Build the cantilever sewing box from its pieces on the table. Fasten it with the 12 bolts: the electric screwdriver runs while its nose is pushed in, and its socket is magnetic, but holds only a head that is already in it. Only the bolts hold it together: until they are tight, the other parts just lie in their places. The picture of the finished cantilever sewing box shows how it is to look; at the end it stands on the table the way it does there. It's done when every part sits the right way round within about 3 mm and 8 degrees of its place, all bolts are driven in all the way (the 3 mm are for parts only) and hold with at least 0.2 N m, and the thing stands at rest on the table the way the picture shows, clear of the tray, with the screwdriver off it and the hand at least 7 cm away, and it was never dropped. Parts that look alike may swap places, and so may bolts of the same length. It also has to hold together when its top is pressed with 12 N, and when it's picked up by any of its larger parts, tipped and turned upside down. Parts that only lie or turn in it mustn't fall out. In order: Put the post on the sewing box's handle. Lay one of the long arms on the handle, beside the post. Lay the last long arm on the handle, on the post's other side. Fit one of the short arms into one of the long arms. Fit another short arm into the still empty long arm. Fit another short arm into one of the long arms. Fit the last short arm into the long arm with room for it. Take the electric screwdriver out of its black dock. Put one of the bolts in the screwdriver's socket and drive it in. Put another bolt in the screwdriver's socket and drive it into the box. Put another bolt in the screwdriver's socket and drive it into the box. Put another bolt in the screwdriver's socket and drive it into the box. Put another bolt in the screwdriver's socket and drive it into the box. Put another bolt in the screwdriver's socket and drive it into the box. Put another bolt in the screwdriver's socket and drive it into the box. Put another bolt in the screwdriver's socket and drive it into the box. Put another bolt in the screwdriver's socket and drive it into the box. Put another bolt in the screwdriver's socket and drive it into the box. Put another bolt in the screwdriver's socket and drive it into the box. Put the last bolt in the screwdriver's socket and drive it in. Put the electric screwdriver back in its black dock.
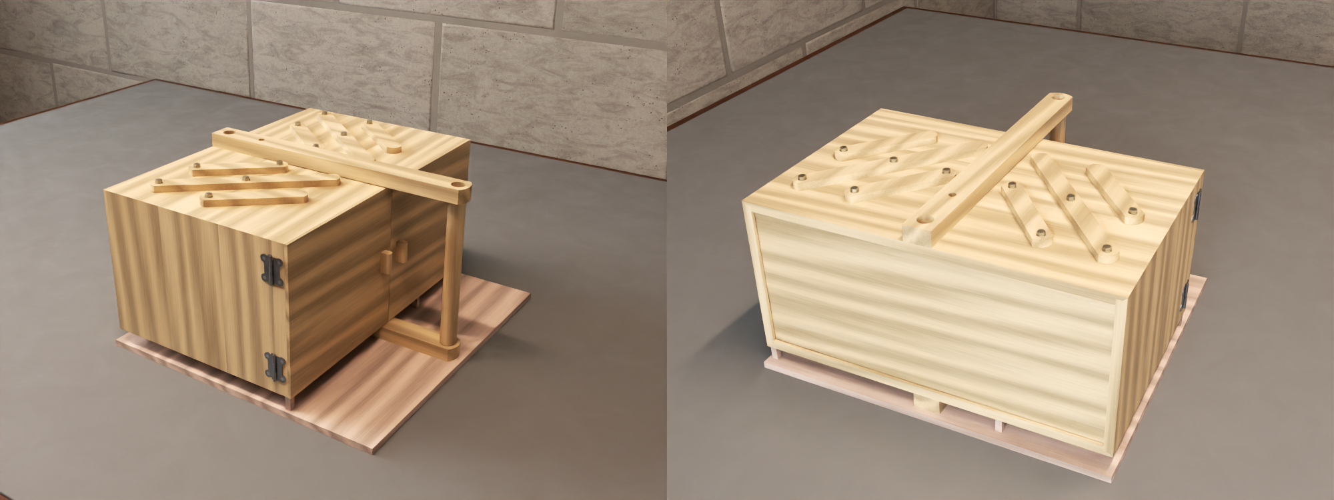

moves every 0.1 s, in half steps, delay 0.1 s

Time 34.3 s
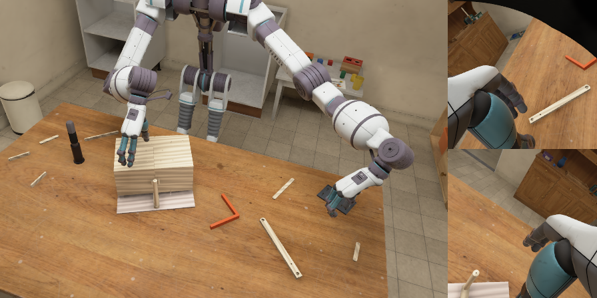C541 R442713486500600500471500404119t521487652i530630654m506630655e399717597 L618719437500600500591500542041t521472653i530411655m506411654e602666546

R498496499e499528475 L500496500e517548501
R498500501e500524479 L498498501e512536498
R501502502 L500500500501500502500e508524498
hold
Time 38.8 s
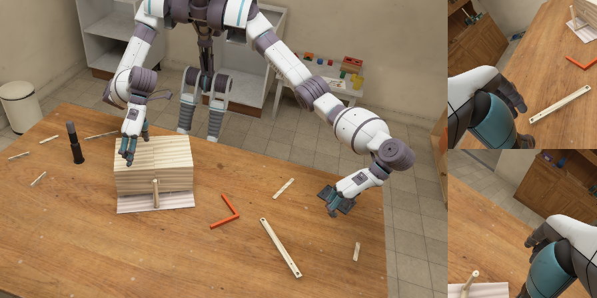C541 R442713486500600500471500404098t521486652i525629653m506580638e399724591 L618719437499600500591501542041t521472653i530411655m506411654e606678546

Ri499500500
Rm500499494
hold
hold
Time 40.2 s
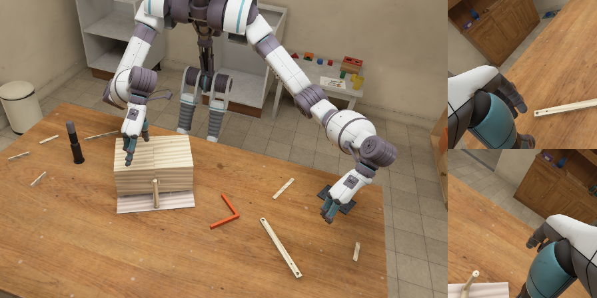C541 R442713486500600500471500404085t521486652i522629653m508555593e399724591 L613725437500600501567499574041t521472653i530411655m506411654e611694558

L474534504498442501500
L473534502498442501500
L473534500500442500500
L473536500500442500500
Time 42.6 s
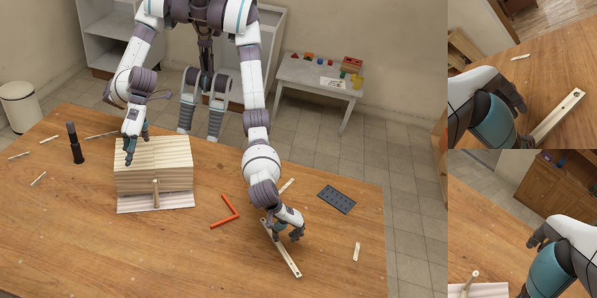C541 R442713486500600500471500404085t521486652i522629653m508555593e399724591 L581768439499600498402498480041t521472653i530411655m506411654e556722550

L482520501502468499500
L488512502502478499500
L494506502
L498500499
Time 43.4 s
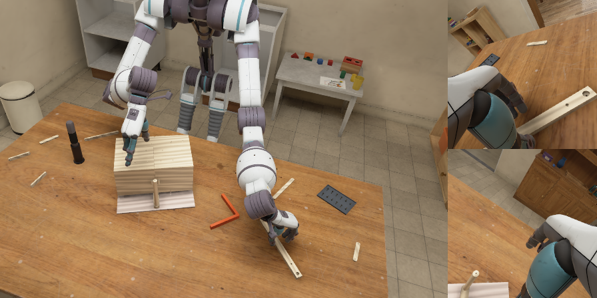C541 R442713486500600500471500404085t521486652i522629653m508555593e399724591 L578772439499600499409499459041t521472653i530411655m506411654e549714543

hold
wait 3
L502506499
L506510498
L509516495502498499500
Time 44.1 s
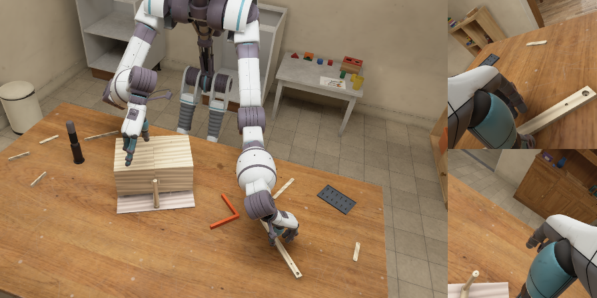C541 R442713486500600500471500404085t521486652i522629653m508555593e399724591 L579773439499600499409499459041t521472653i530411655m506411654e549714543

L509520495
L506522494
L507524496499500498500
L505520496
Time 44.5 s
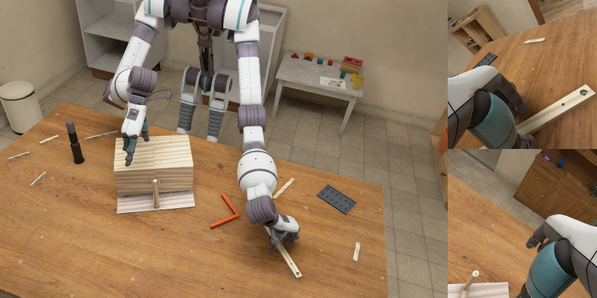C541 R442713486500600500471500404085t521486652i522629653m508555593e399724591 L580777438499600500409500458041t521472653i530411655m506411654e549711541

L501516498
L500510500
L498508501
hold
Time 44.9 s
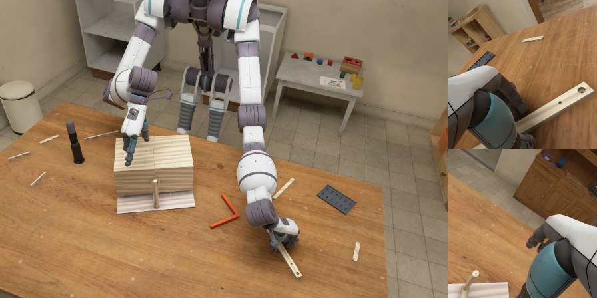C541 R442713486500600500471500404085t521486652i522629653m508555593e399724591 L581780437500600500409500458041t521472653i530411655m506411654e548709540

hold
Li500501500
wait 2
Lt500498500i500503500m500502500
Lt500495500i500506500m500505500
hold
Lt500495500i500507500m500505500
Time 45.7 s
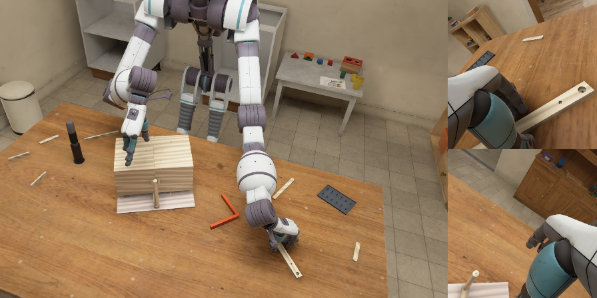C541 R442713486500600500471500404085t521486652i522629653m508555593e399724591 L581780437500600500409500458037t522471653i530412655m506413654e548709540

Lt500496500i500507499m500505500
Lt500496500i500507499m500505500
Lt500496500i500507499m500505500
Lt500496500m500505500
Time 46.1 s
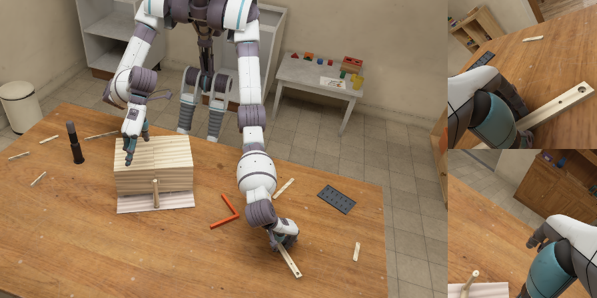C541 R442713486500600500471500404085t521486652i522629653m508555593e399724591 L581780437500600500409500458025t522465653i530420654m506420654e548709540

Lt500495500i500499500m500505500
Lt500499500i501500500m499500500
Lt500490497i500506498m500502498
Lt501481494i500512497m500505497
L502500499t502476492i499514496m501507497
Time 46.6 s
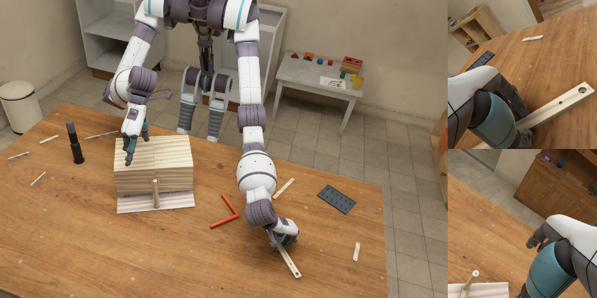C541 R442713486500600500471500404085t521486652i522629653m508555593e399724591 L580780437500600500409500458019t522463653i530424654m506423654e548709540

L502496499
L500490500i499514495m500508497
L500482500
L501470502i500515495
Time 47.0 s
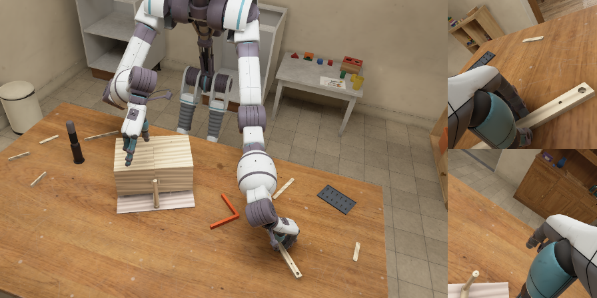C541 R442713486500600500471500404085t521486652i522629653m508555593e399724591 L581779437500600500409500458018t521461653i529424654m506423654e549710540

L501462502m501508497
L500462500
L500472500
L500484500
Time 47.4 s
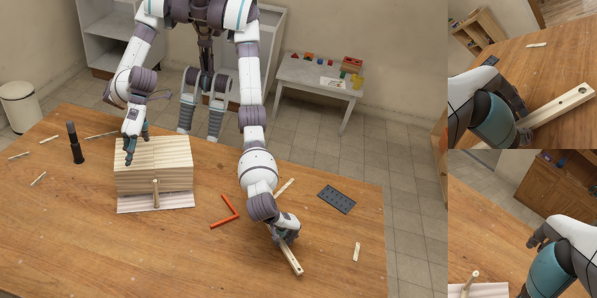C541 R442713486500600500471500404085t521486652i522629653m508555593e399724591 L581772437500600500409500458017t521461653i530424654m506423654e549711541

L499494502
hold
L500500500
hold
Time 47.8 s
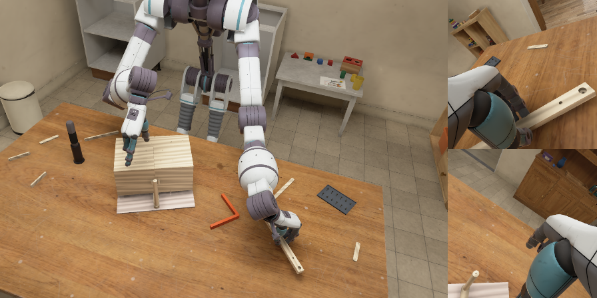C541 R442713486500600500471500404085t521486652i522629653m508555593e399724591 L580770438500600500409500458017t521461653i530424654m506423654e549711541

hold
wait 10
L500498500
R500494500e489492497 L496490501500506500500
R498488501e479482494 L491476505500512500500
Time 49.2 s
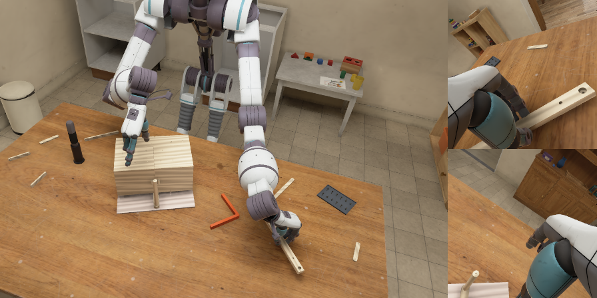C541 R442713486500600500471500404085t521486652i522629653m508555593e399724591 L581770438500600500409500458017t521461653i530424654m506423654e549711541

R495478506500498500500e464472492 L482458510500520500500e516534526
R489472512t500502501i500492502e453468496 L472438513500528500500
R477468526499494498500t500505501i500488502 L464424519500536500500
R462468541501490498500t500508501i500487501 L457412524501542502500
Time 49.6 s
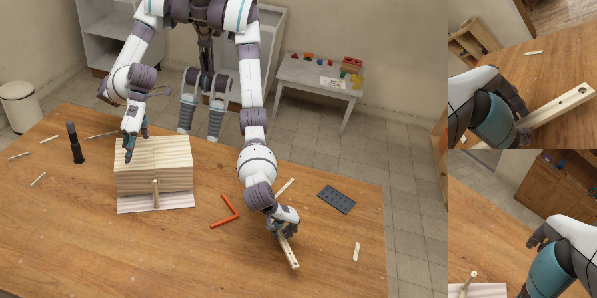C541 R441709487500600500472500404084t521486652i522628653m508555593e392719589 L577762439500600500404500471017t521461653i530424654m506423654e552718546

R449472558501486498500t500510501i500489500 L452410529502546501500
R439472567501484498500t500512501i500490500e437504547 L449412530502548501500
R432476573501484498500i500490499 L445420532500550500500e515528529
R429478574501484498500i500489494 L441424533501550502500e500528527
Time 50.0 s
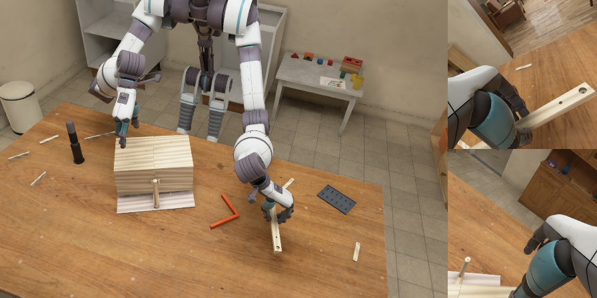C541 R432703497501600500481500402065t522497654i522611655m508555593e382719596 L568744444500600500400500502017t521461653i530424654m506423654e557725554

R427480577501486498500t500502498i501489488e432502565 L434432537502552501500
R428478579503488497500t499505499i502490484e411478571 L427440541502552501500e497524526
R428482581503488497500t500508500i503491487e409474578 L422450547500554500500
R425482582501486498500t500508498i502491492 L417456549501556502500t503478493
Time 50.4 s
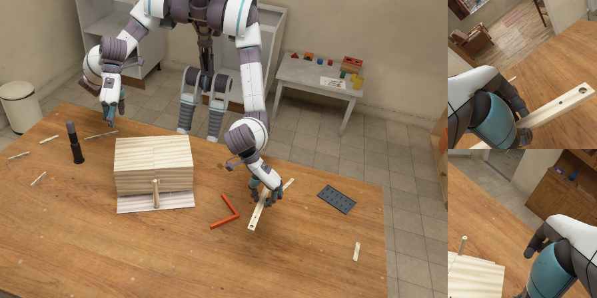C541 R417699513502600500491500400050t522504653i523595643m508555593e366718610 L554730452500600500408500538017t521461653i530424654m506423654e558731559

R425492582503486497500t501510492i502491497 L415468551502558501500
R424494580503488497500t502512484i501490499 L415474549502558501500
R426500579501490498500t502512482i500495500 L413484550501556502500
R426500579501488498500t501510487i500495500 L411494552501556502500
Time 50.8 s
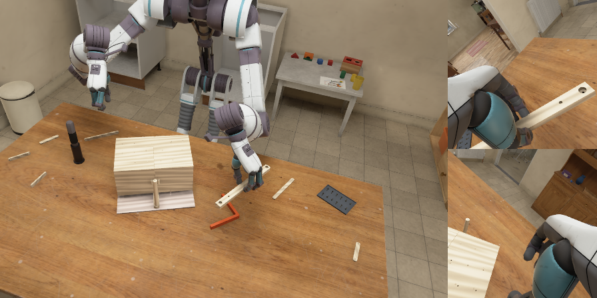C541 R402696530504600501500501400031t523518646i526584635m508555593e352716628 L537722462501600500430501572017t522461653i530424654m506423654e559736565

R425500577501488498500t500509494 L408498553501556502500e504518526
R425500575503488497500t500509498 L406500554502556501500
R429506574503490497500 L407504552502556501500
R431510574501488498500e478492607 L410506553502556501500
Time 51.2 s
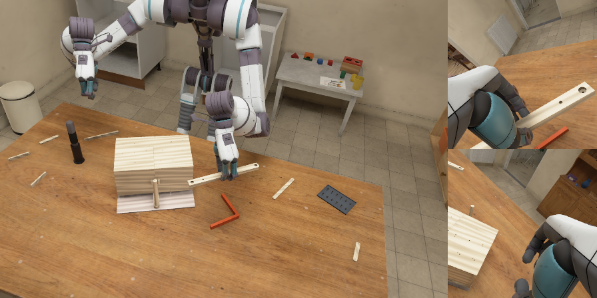C541 R387696546505600501508500400016t524530633i526579635m508555593e343714650 L518721473501600499464501593017t522461653i530424654m506423654e560740571

R432520573501488498500t500502500 L411502552501556502500
R431530569502488499500e501506604 L411498550501556504500
R433546567502490499500t500502500 L409502551503556503500
R435558562502490499500t500499500 L410508553502558501500
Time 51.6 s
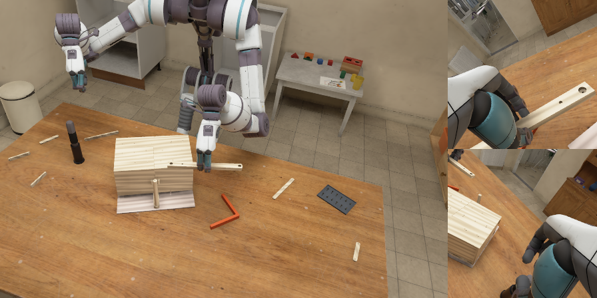C541 R373700561506600501517500401012t524535633i526579635m508555593e340714673 L500722484501600499503501600017t522461653i530424654m506423654e559742574

R440566558502490499500t501502499i501497499m500500499 L411512552501558502500
R446568556502490499500t501505498i501494498m500499496e536528575 L413512550501558502500
R453574550502490499500t501508497i501491497 L415514549502560501500
R456580541502492499500t501507498i501494498m500500496 L417516549502560501500
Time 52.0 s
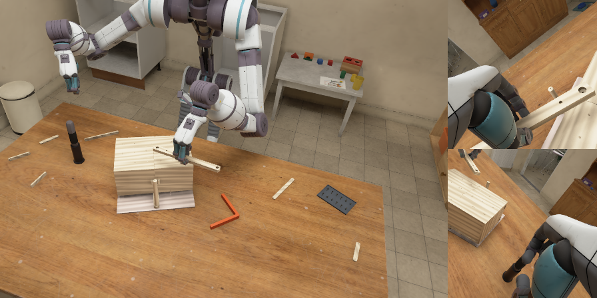C541 R361712573507600502524500403008t524537632i527577634m508554592e347719692 L481724495501600499542500591017t522461653i530424654m506423654e557743575

R461586535502492499500t499498502i499505502m500500503 L421516543503560503500
R466594533502492499500t499496503m500500503 L426518539503558503500
R471598534502492499500m500500503e547528544 L433520535502558501500
R474600531500494500500m500501501 L439520531501558502500t502479493
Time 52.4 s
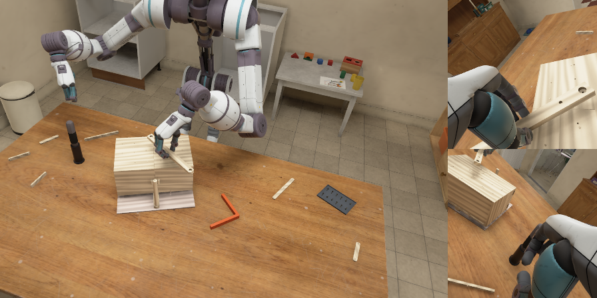C541 R352730581508600503530500405005t524539632i526577635m508554592e355724703 L465727505501600500576499565017t522461653i530424654m506423654e555743574

R473598529500494500500 L446520527501554504500
R474596525500494500500 L453522525503548503500
R479584521500494500500 L466522519502538501500
R485572519500494500500 L476522511502526501500
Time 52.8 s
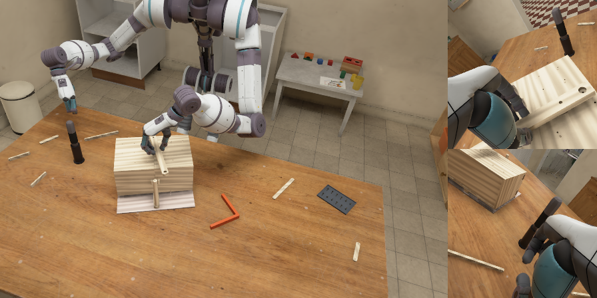C541 R347751588509600503535500406009t524538633i526579635m508555592e363729710 L454731511501600499595500532017t522461653i530424654m506423654e553741571

R490554514 L487518506502514501500
R493538511501498502500e512510505 L494512502
R497518505 L500506500
L500504500500500500500
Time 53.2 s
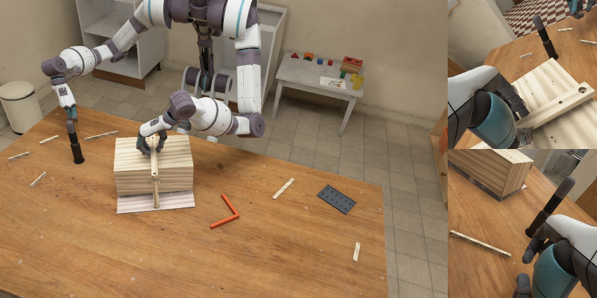C541 R344763591509600504537500407009t524538633i526579635m508555593e367731713 L450735513500600500598500519017t522461653i530424654m506423654e552741570

hold
L500500500
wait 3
Li499515494
hold
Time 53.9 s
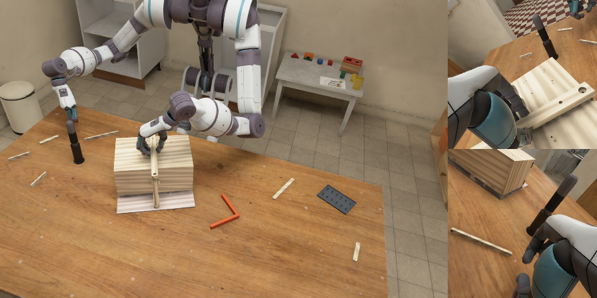C541 R344763591509600504537500407009t524538633i526579635m508555593e367731713 L451735513500600500598500519017t522461653i530424654m506423654e552741570

hold
Li500515495
hold
hold
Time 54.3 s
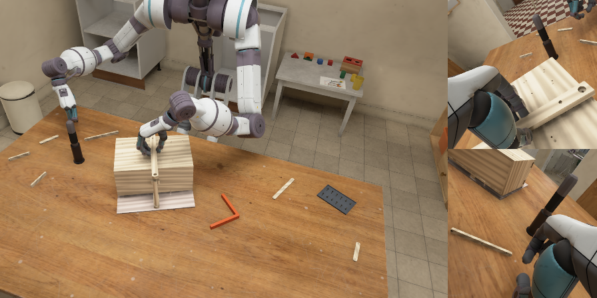C541 R344763591509600504537500407009t524538633i526579635m508555593e367731713 L451735513500600500598500519017t522462653i530425654m506424654e552741570

hold
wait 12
L500504500498500501500
L501506502496498499500
L499510502494498500500
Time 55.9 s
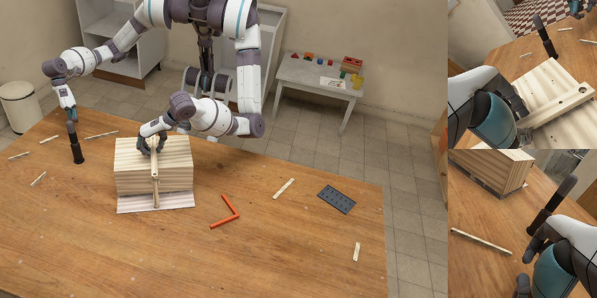C541 R344763591509600504537500407009t524538633i526579635m508555593e367731713 L450735513500600500598500519017t522462653i530425654m506424654e553741571

L499510502493498498500
L498512501496498499500
L500508500496498499500
L500508500
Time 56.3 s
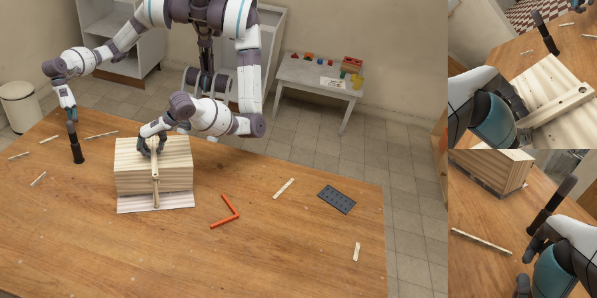C541 R344763591509600504537500407009t524538633i526579635m508555593e367731713 L450738513501600496598500521017t522462653i530425654m506424654e554742572

L500506500
L500504500500504500500
L500502500500506500500
L499500498500506500500
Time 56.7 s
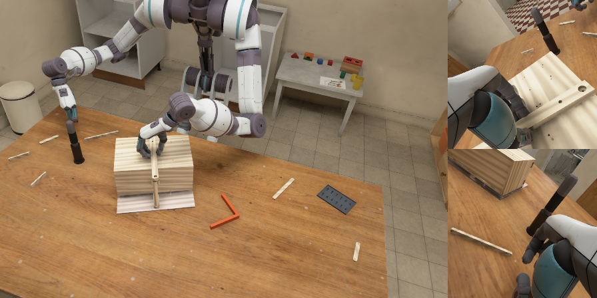C541 R344763591509600504537500407009t524538633i526579635m508555593e367731713 L450739513501600495598500520017t522462653i530425654m506424654e554742573

L502500499500506500500
L501498498
hold
L499500498500498500500
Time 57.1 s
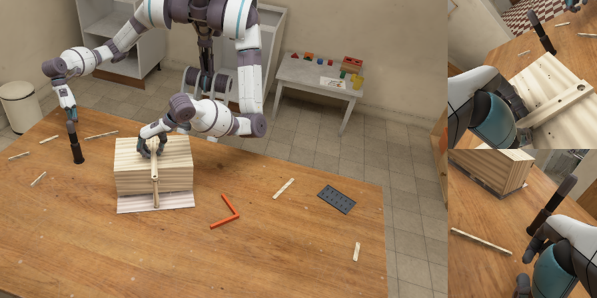C541 R344763591509600504537500407009t524538633i526579635m508555593e367731713 L450739513501600495599500517017t522462653i530424654m506424654e555742572

L500500500500494500500
L500500500500494500500
L500502500500494500500
L502504501
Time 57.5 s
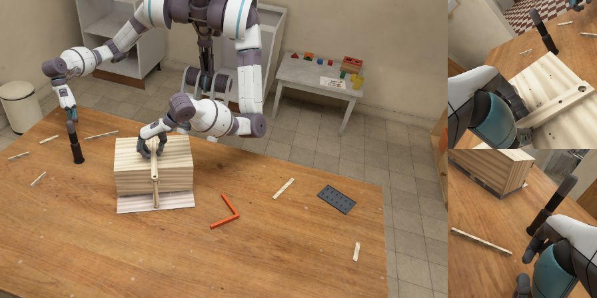C541 R344763591509600504537500407009t524538633i526579635m508555593e367731713 L450739512501600495598500519017t522462653i530425654m506424654e554742572

L503504503498500501500
L501502502498504501500
L498500499t503479494
L497500497500504500500
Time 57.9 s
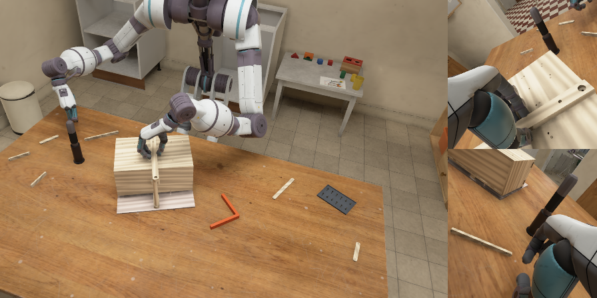C541 R344763591509600504537500407009t524538633i526579635m508555593e367731713 L451740513501600494598500520017t522462653i530425654m506424654e555742573

L498502499
hold
L502502499500498500500
L502500499502498499500
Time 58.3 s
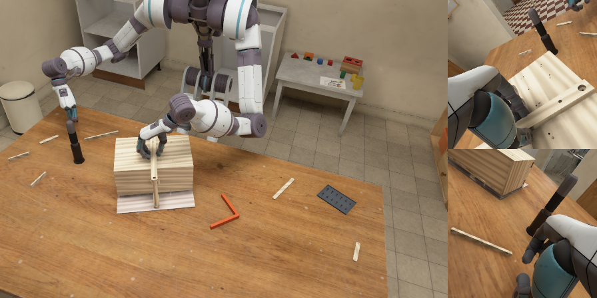C541 R344763591509600504537500407009t524538633i526579635m508555593e367731713 L450740513501600494598500518017t522462653i530425654m506424654e555742573

L502500499
hold
L500502500
hold
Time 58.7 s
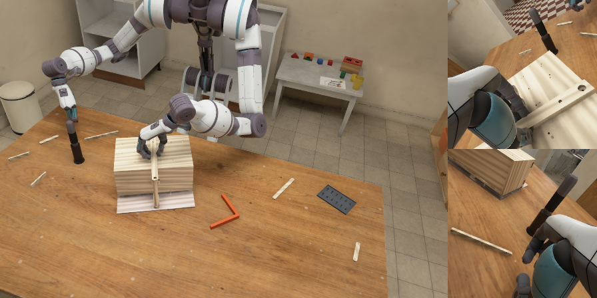C541 R344763591509600504537500407009t524538633i526579635m508555593e367731713 L451740513501600496598500519017t522462653i530425654m506424654e555742573

hold
hold
hold
hold
Lt502478493
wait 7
Lt501488497i499508497m500504498
Lt500499500i500501500m500501500
Lt500501500i500499500m500499500
hold
Lt500500499i500499500m500499500
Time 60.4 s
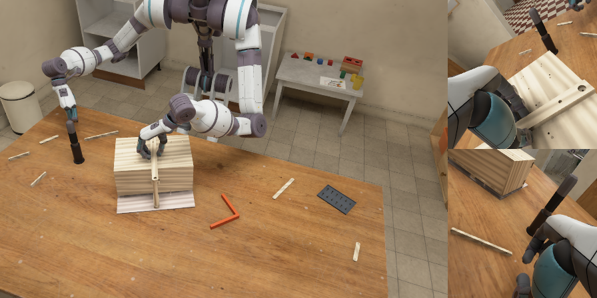C541 R344763591509600504537500407009t524538633i526579635m508555593e367731713 L450740513501600495598500519021t522464653i530423654m506423654e555742573

Lt500501500i500499500m500499500
Lt500504500i500495500m500495500
Lt500508500i500489500m500491500
Li500488500
Li499490500
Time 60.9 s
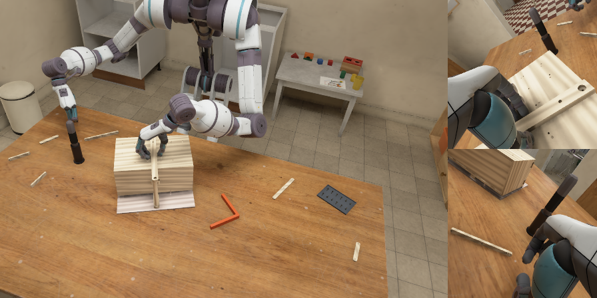C541 R344763591509600504537500407009t524538633i526579635m508555593e367731713 L451740513501600495598500519033t522469653i530416654m506416654e555742573

Lt500501500i499493500
Lt500499500i499496501
Li500499501
hold
Li500501500
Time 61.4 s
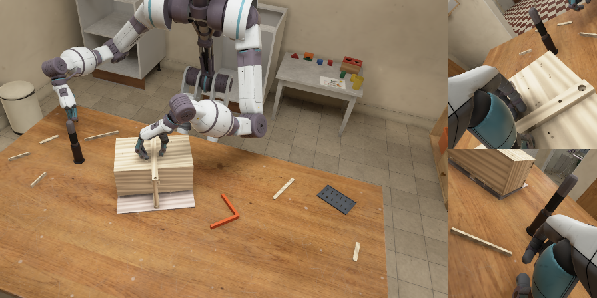C541 R344763591509600504537500407009t524538633i526579635m508555593e367731713 L451740513501600495598500519040t522471653i529409655m506413654e555742573

Li500502500
hold
Li501503500
Li501503500
Li501504500
L502500499
L502498499i500503500
L500492500
L500486500
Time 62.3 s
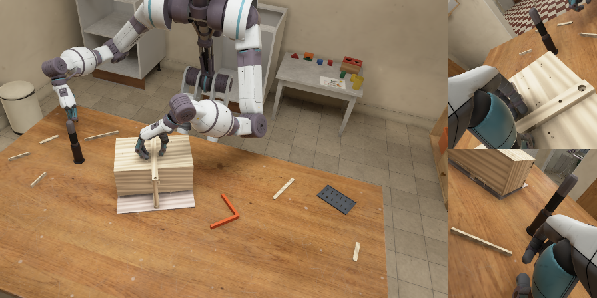C541 R344763591509600504537500407009t524538633i526579635m508555593e367731713 L451740513501600495598500519037t522471653i530414655m506413654e555742573

L504476499i500499500
L510470499
L516466497
L520466496
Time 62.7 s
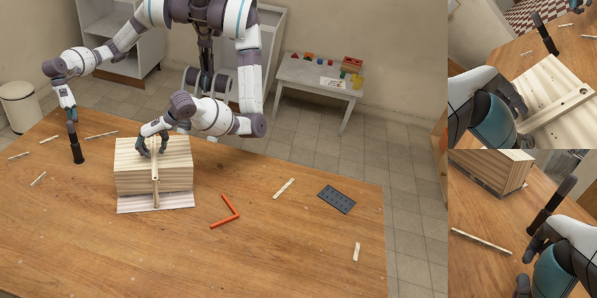C541 R344763591509600504537500407009t524538633i526579635m508555593e367731713 L451735512501600495598500519037t522471653i530414655m506413654e555741571

L520470496e501492491
L516478497
L508488500
hold
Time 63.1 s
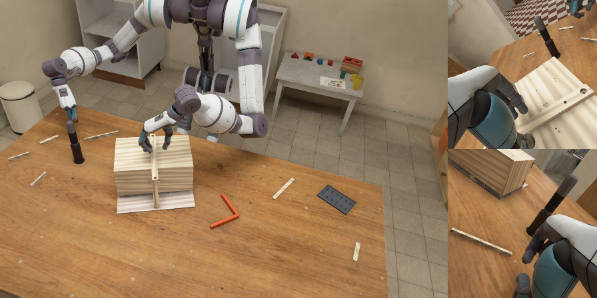C541 R344763591509600504537500407009t524538633i526579635m508555593e367731713 L455729512501600495598500519038t522471653i530413655m506413654e555739569

hold
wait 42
Lt499505501i498492501m500506497
Lt499519502i496479502m501521482
Lt500533501i494465500m502531460
